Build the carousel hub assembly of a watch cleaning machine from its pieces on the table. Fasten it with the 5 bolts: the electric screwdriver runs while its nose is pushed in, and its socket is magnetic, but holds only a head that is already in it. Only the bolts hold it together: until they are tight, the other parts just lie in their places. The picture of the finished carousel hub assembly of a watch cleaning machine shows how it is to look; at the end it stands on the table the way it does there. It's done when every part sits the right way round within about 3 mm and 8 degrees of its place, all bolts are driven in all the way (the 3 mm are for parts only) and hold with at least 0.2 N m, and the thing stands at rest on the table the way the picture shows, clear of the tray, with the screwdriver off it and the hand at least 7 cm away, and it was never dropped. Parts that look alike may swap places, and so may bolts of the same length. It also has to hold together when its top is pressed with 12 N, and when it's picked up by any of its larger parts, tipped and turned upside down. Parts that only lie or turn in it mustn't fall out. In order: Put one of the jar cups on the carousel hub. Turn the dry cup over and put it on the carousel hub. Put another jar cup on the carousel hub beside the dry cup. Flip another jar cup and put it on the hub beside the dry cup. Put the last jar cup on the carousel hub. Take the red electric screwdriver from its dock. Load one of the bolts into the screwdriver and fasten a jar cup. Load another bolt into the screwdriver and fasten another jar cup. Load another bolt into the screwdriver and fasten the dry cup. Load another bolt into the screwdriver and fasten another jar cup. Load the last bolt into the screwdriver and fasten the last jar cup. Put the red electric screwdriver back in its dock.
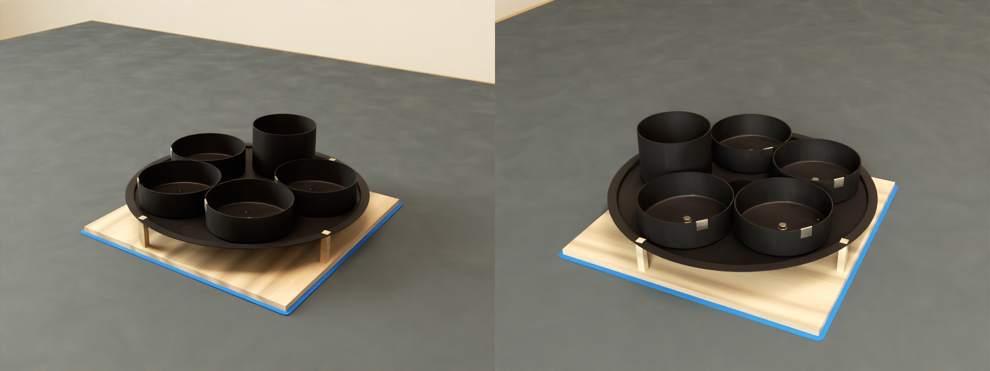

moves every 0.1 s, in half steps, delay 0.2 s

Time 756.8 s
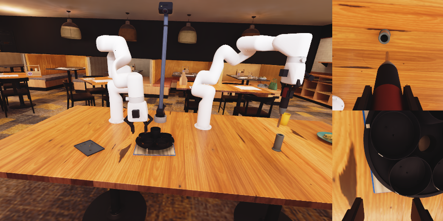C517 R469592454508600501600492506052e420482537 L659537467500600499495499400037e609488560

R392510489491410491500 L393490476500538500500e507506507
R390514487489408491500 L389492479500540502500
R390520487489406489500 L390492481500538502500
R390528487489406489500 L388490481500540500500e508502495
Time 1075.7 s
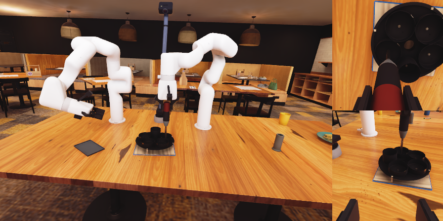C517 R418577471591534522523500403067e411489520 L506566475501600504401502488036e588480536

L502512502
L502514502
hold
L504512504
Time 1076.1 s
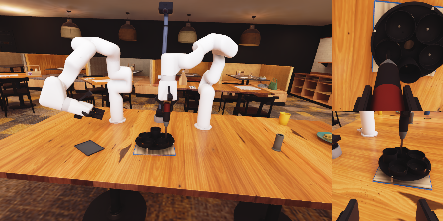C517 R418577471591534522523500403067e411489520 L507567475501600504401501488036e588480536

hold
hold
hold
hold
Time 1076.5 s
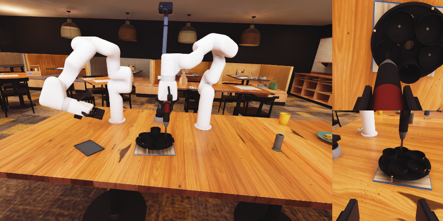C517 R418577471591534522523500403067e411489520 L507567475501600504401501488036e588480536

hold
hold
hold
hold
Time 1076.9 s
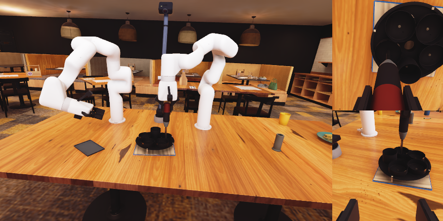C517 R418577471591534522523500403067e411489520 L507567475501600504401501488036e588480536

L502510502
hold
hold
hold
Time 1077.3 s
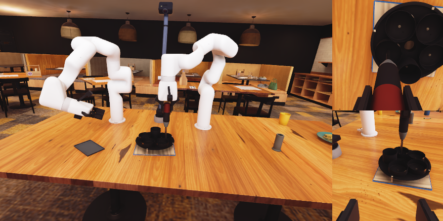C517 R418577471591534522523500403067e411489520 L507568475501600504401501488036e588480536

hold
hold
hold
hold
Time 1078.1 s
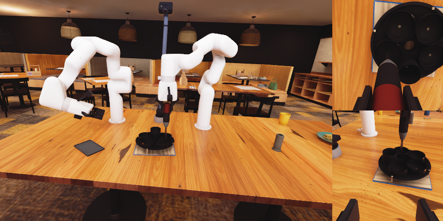C517 R418577471591534522523500403067e411489520 L507568475501600504401501488036e588480536

hold
hold
hold
hold
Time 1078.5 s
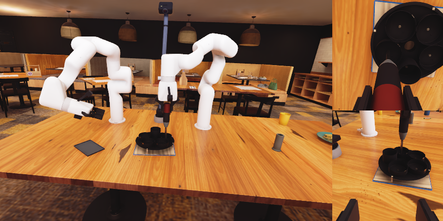C517 R418577471591534522523500403067e411489520 L507568475501600504401501487036e588480536

hold
hold
hold
hold
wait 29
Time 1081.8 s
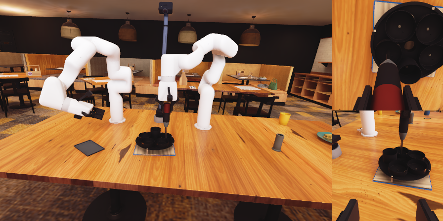C517 R418577471591534522523500403067e411489520 L507568475501600504401501488036e588480536

hold
hold
hold
hold
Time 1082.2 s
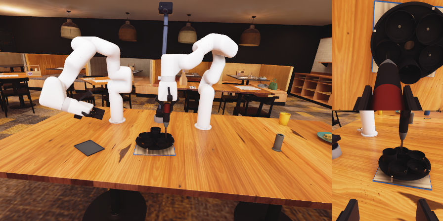C517 R418577471591534522523500403067e411489520 L507568475501600504401501488036e588480536

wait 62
L502502502
L502494502
L502476502
L502454502
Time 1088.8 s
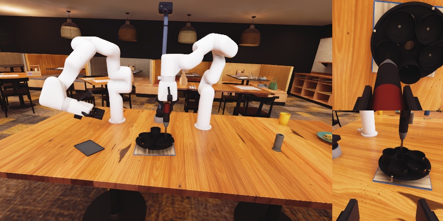C517 R418577471591534522523500403067e411489520 L507568475501600504401501488036e588480536

L502428500e514502497
L502418500500498500500
L518424498500490500500
L534432499500480500500
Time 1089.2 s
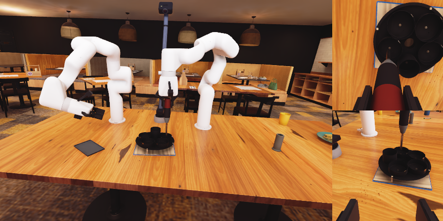C517 R418577471591534522523500403067e411489520 L507559475502600504401502488036e591481536

L560454494498466498500
L580470494498454500500e562518522
L598486496498446498500
L604492498498442498500e566526542
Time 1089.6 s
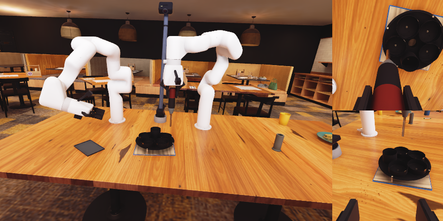C517 R418577471591534522523500403067e411489520 L515546475501600504404502473036e598482539

L608496499498440498500
L610496497500440498500
L606496498500442498500e538528557
L606498496498442498500
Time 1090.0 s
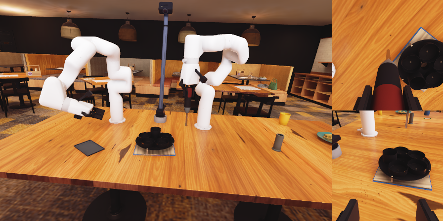C517 R418577471591534522523500403067e411489520 L538545474501600502424502435036e613488548

L608498495498440500500e520526560
L604494498498440500500
L608492499498440498500e502520556
L606494500498442498500
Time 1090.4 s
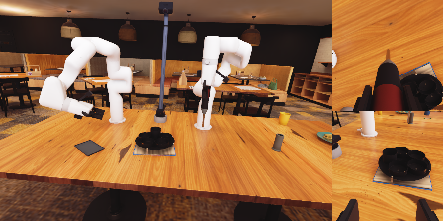C517 R418577471591534522523500403067e411489520 L561545474500600501460501408036e619494561

L608494497500440500500e486510546
L610492497500440500500
L606492498498442500500e477502532
L610494497498440500500
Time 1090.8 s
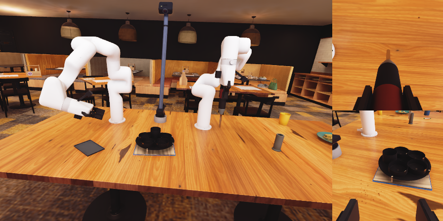C517 R418577471591534522523500403067e411489520 L582544474500600500499500400036e618498573

L608498497498440500500e476492516
L608500495498440500500
L610498495498440500500e476484498
L606496494498442500500
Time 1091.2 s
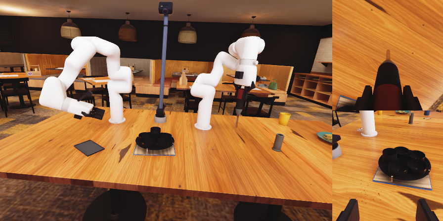C517 R418577471591534522523500403067e411489520 L608543473499600499548500412036e613497578

L608496493498442500500e478476478
L606498496498442502500
L608498497500440500500e484476463
L606496498498440500500
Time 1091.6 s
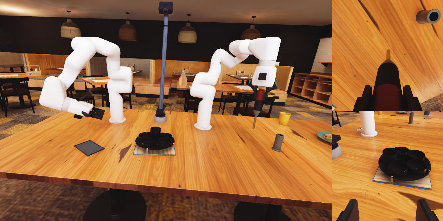C517 R418577471591534522523500403067e411489520 L632543472499600498582500443036e607493576

L602496498498444500500
L596498495498448502500e493480444
L580502494500456502500
L564506496500464500500
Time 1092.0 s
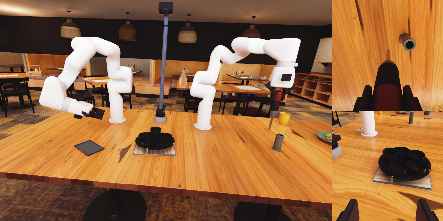C517 R418577471591534522523500403067e411489520 L656544472499600497599501484036e604487566

L538508494500478498500
L518508498
L506504499498498498500
L500502500
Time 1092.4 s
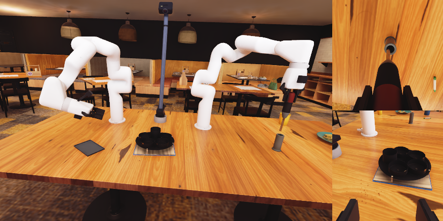C517 R418577471591534522523500403067e411489520 L670545471498600497599502511036e603484556

hold
hold
hold
hold
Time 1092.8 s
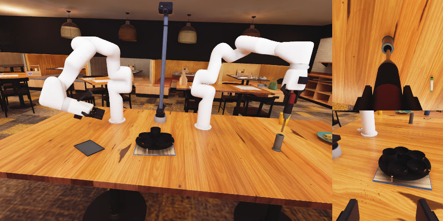C517 R418577471591534522523500403067e411489520 L671546471499600496599501512036e603484556

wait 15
L500498500
L500504500e506502501
L500516500
L498530500502500500500
L498542500
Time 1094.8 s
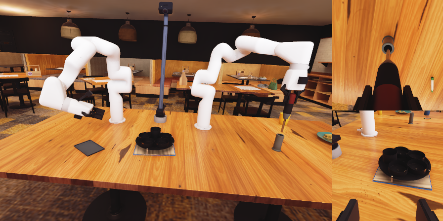C517 R418577471591534522523500403067e411489520 L670547471499600496599501512036e604485556

L500554500e508504503
L502560502
L498562500
L498558496
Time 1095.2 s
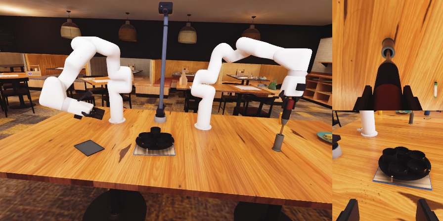C517 R418577471591534522523500403067e411489520 L670556471499600497599501512036e605485556

L500548500e514506499
L500534500
L500524502
L500510498
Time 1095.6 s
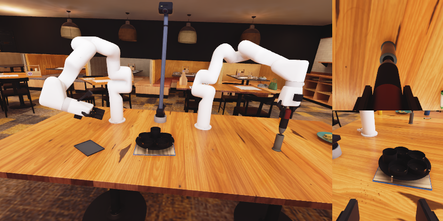C517 R418577471591534522523500403067e411489520 L670569471499600497599501512036e607486556

L500506502
L500502500
L500502500
hold
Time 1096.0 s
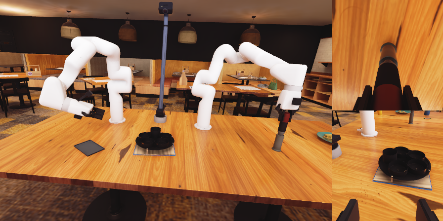C517 R418577471591534522523500403067e411489520 L670573471499600496599501512036e608486556

hold
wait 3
L500502500500500502531
hold
L498502500500500500500
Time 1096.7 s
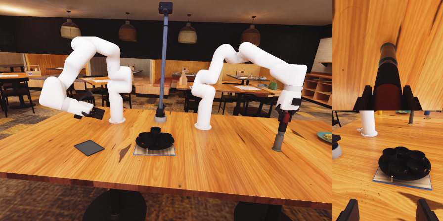C517 R418577471591534522523500403067e411489520 L670573471499600497599501512036e608486556

hold
hold
hold
hold
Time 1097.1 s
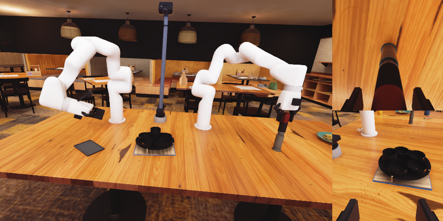C517 R418577471591534522523500403067e411489520 L670573471499600497599501512064e608486556

L500496500
L500488500
L502474500
L500462500
L500446502
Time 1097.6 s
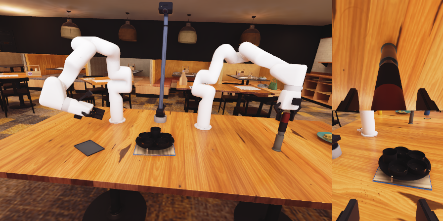C517 R418577471591534522523500403067e411489520 L670572471499600497599501512068e608486556

L498434500e491498507
L500434500
L498442502
L498454500
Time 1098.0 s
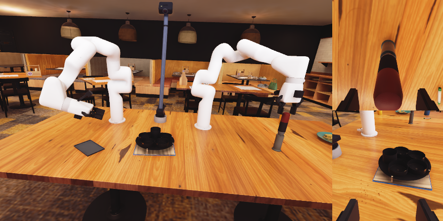C517 R418577471591534522523500403067e411489520 L670563471500600496599501512068e605485557

L500470500
L500486502
L500494500
hold
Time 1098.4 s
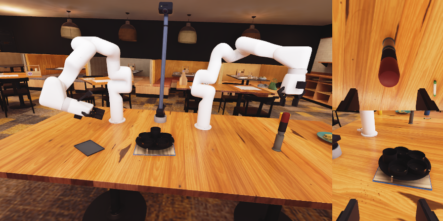C517 R418577471591534522523500403067e411489520 L670551471499600496599501512068e603485556

hold
hold
hold
hold
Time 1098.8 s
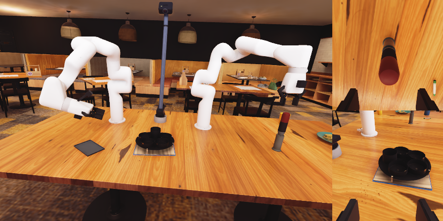C517 R418577471591534522523500403067e411489520 L670551471499600497599501512068e603484556

hold
hold
hold
hold
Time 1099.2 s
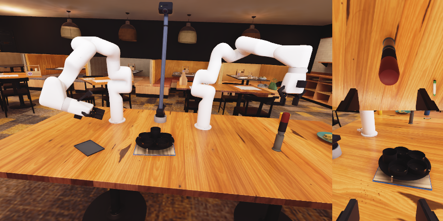C517 R418577471591534522523500403067e411489520 L670551471499600497599501512068e603484556

hold
hold
hold
hold
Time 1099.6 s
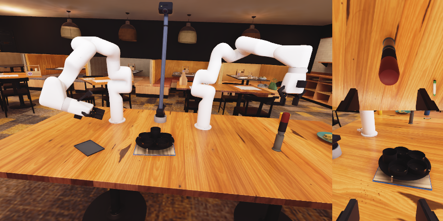C517 R418577471591534522523500403067e411489520 L670551471499600497599501512068e603484556

done
